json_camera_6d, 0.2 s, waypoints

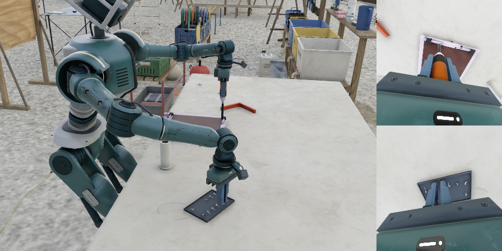R 107 233 1195, -1 91 41, -67 30 -68, 8. L 160 -148 1718, -1 91 41, -17 40 -90, 30. Base. Camera 738, 1 -91 -41
{"right": {"position": [0.107, 0.233, 1.195], "rotation": [0.744, 0.279, -0.607, -0.668, 0.301, -0.680], "gripper": 0.008}, "left": {"position": [0.160, -0.148, 1.718], "rotation": [0.986, 0.078, -0.146, -0.166, 0.404, -0.900], "gripper": 0.030}, "base": [0.000, 0.000, 0.000]}

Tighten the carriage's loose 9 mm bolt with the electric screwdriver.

{"right": {"position": [0.107, 0.233, 1.195], "rotation": [0.744, 0.279, -0.607, -0.668, 0.302, -0.680], "gripper": 0.009}, "left": {"position": [0.157, -0.142, 1.714], "rotation": [0.985, 0.078, -0.151, -0.170, 0.405, -0.898], "gripper": 0.000}, "base": [0.000, 0.000, 0.000]}
